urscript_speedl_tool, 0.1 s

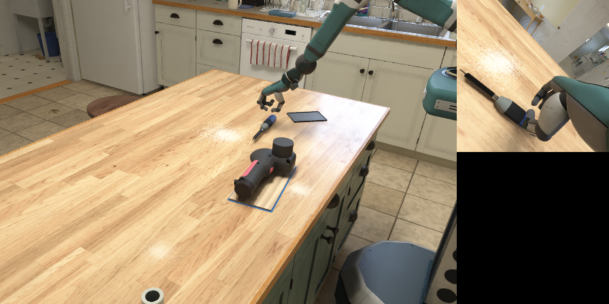R 186 587 1434, 0 100 0, -90 0 45, 4, tips 18 33 106, 18 61 107, 6 43 74. Base. Camera 653, 2 47 88, 100 -4 0

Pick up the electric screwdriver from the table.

speedl(in_tool([-0.006, -0.003, 0.001, 0.00, 0.00, 0.00]), a=5)
rq_move(245)
set_thumb([0.000, 0.000, 0.000])
set_index([0.000, 0.000, 0.000])
set_middle([0.000, 0.000, 0.000])
set_base([0.000, 0.000, 0.00])
